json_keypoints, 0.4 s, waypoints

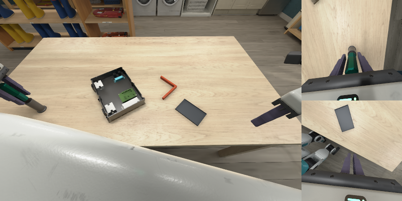R 370 -300 218, 0 1 -100, 57 -82 -1, 11. L 287 697 117, 0 -1 -100, -94 -35 0, 48. Base. Camera 138 17 575, 53 13 -84, 24 -97 0
{"right": {"points": [370.0, -300.6, 337.7, 361.0, -287.4, 217.8, 378.7, -312.5, 217.6]}, "left": {"points": [286.9, 698.5, 236.8, 255.4, 685.5, 116.8, 319.1, 709.5, 116.8]}, "base": [0.0, 0.0, 0.000]}

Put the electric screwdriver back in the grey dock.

{"right": {"points": [370.0, -300.7, 337.7, 361.0, -287.5, 217.7, 378.6, -312.6, 217.6]}, "left": {"points": [287.0, 698.0, 254.5, 255.5, 685.0, 134.5, 319.2, 709.0, 134.5]}, "base": [-0.1, 0.0, 0.000]}
